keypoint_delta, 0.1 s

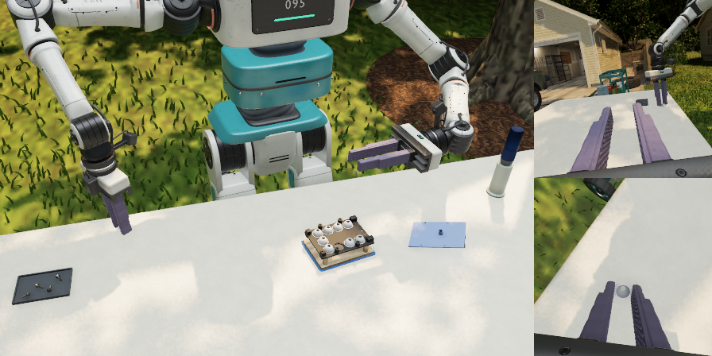R -339 782 865, 6 100 3, 69 -2 -72, 24. L 196 612 884, -94 0 -35, -35 0 94, 30. Base. Camera 831, 0 60 80, 100 0 0

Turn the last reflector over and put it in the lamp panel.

R529483495533498508524494513 L500500500500500500500500500
